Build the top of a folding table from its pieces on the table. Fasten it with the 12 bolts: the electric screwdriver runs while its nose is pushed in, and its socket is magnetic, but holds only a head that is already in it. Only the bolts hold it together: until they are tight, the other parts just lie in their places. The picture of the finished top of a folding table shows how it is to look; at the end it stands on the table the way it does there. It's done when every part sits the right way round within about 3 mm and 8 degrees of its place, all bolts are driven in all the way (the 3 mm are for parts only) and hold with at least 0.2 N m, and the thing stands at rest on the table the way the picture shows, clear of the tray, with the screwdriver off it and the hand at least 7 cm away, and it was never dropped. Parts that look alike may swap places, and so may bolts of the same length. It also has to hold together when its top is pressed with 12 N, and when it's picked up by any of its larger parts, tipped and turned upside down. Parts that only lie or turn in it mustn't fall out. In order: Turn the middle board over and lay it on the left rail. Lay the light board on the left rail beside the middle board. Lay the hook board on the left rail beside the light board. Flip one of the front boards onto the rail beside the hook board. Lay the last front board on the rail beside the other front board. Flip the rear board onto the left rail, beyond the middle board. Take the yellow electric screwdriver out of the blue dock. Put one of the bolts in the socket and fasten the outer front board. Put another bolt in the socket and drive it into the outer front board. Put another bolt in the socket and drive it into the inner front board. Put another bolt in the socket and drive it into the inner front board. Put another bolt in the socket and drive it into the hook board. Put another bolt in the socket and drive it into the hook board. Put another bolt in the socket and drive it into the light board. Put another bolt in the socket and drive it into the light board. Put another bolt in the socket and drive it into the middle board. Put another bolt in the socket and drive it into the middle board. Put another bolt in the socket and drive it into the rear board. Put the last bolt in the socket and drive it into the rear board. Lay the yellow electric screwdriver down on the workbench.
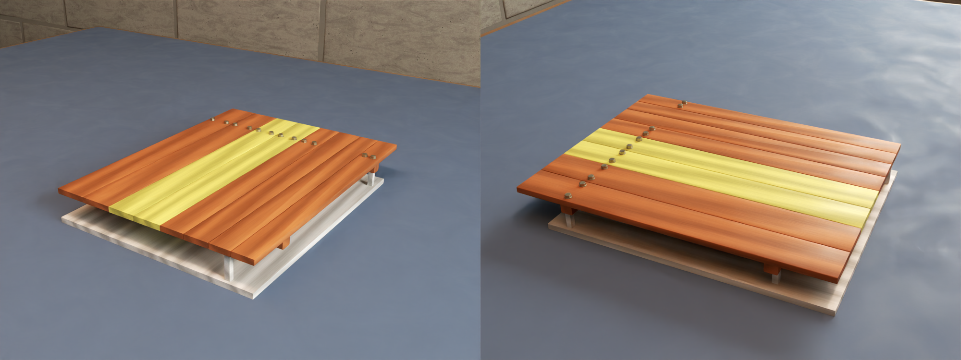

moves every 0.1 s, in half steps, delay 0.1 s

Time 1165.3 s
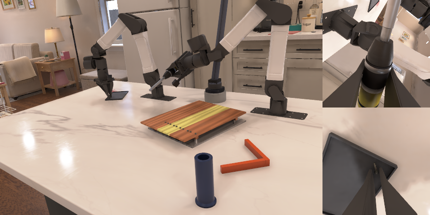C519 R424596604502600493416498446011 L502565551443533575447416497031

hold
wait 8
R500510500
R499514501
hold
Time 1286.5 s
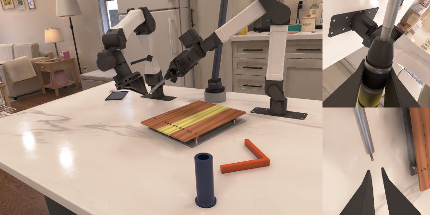C519 R478572528542590488553465422016 L505566552457551574434426513031

R492496494 L511420475525484506500
L511412455534476503500
R496498499 L511408438540468500500
L504408434544466499500
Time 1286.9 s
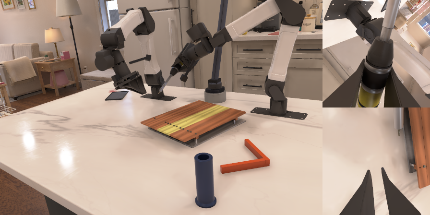C519 R477572527542590488553465422016 L510559544450543575427432490031

R499500501 L496408431548466497500
R506504503503502500500 L479412431548468497500
R516508507506508503495 L465414428548470497500
R531514511506516506500 L450420428547474499500
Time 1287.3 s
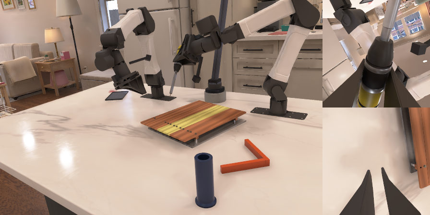C519 R478572527541590488552466422014 L510550530436529571426453452031

R545518511504522510500 L436422425545476503500
R557524506504530510500 L424430421541480504500
R564528501503540511500 L418440418537482506500
R569530493501546510500 L415452418531486506500
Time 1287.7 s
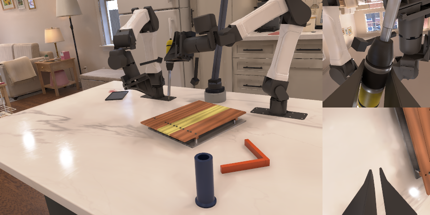C519 R487576529534593485539471413011 L499544515426516565433482428031

R571530480500550508503 L415464418527488507500
R568528463496552504500 L424478424523490508500
R562524452492552500500 L436488434516494510500
R554520446492548497500 L452494449510496510500
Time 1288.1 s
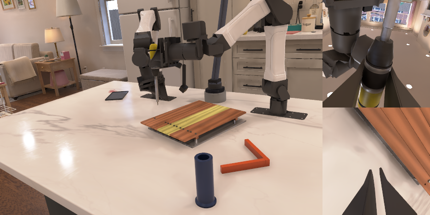C519 R501582524523594474509471405011 L484546500420507560440503420031

R548520446492542494503 L463494463504498513500
R537520455493532496496 L477488477500500514500
R528524469497522497500 L484482487
R514528486501514499500 L490470493
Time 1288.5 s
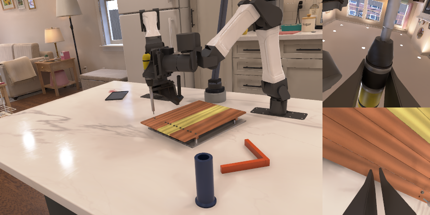C519 R510585514518591463483466408008 L479552494419506558442510419031

R504532501504508501500
R497532511507502504500 L494462497
R494530517510500504500
R493536524514500506500 L494464497496502516500
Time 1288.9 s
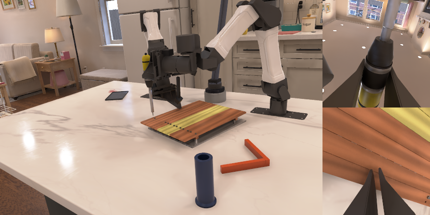C519 R511588513516591463479467408008 L478553494419506558442510419031

R492544531517500508500
R490548535520502508500
R492552537
R490552538
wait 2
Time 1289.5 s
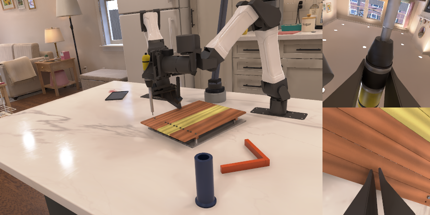C519 R511589513516591463478466408008 L478552494419505559442510419031

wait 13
L496468496
L493472496
L493476496
L494480497
L494478497
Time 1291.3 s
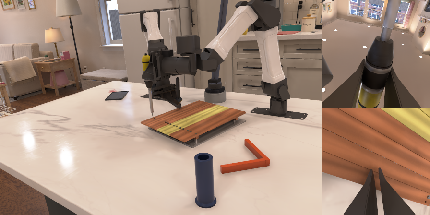C519 R511589513516591463478466408008 L478553494419505559442509419031

hold
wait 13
L496464499
L496464499493502516500
hold
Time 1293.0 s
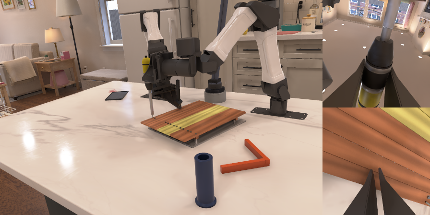C519 R511589513516591463478466408008 L478555494420505559441510420031

L496466499
L497470497496500513500
L497476497496500510500
L497488497497500506500
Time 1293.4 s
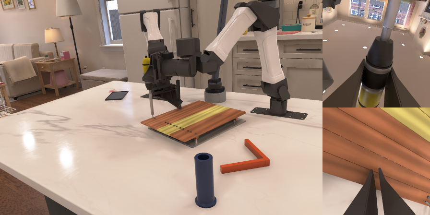C519 R511589513516591463478466408008 L478555494420505559441510420031

L499498496500500503500
L497494500
hold
L500486497
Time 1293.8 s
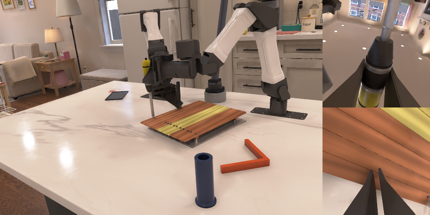C519 R511589513516591463478466408008 L478557494420506559441511420031

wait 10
L499492499500500503500
L500502500500500500500
L503512497501498496500
L506522497503498492500
L507534499506498489500
L510546499507498484500
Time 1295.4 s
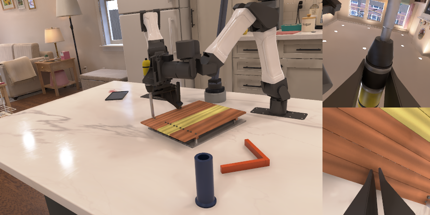C519 R511589513516591463478466408008 L478558494420506559441510420031

L511558503507498479500
L513570504508498475500
L517582503510498470500
L521592501513496467500
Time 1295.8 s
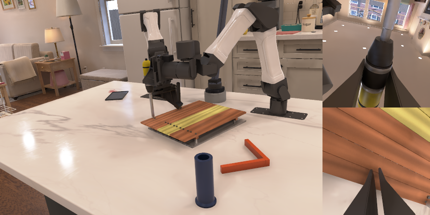C519 R511589513516591463478466408008 L478558494420507559441510420031

L523598503513496465500
L523600508
L524598504514498463500
hold
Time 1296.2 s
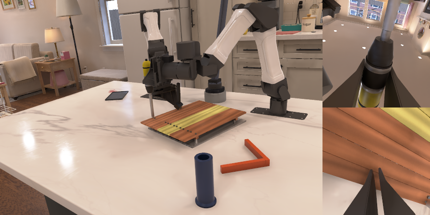C519 R511589513516591463478466408008 L478559494419507559442510419031

hold
hold
L523600506
hold
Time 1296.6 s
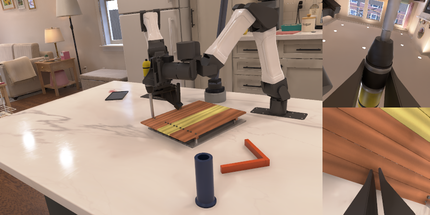C519 R511589513516591463478466408008 L478559494419507559442510419031

hold
hold
hold
hold
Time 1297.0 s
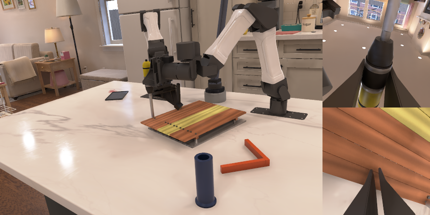C519 R511589513516591463478466408008 L478559494419507559442510419031

L523600506
hold
hold
L524598507
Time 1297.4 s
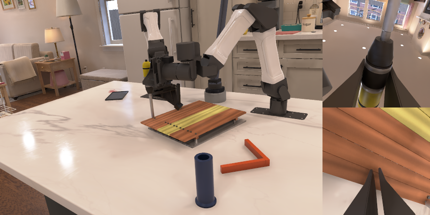C519 R511589513516591463478466408008 L478559494419507559442510419031

hold
L524600504
hold
L524600504
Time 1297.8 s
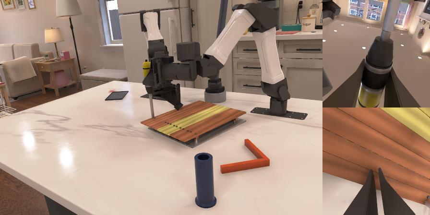C519 R511589513516591463478466408008 L478559494419507559442510419031

hold
L523600508
hold
hold
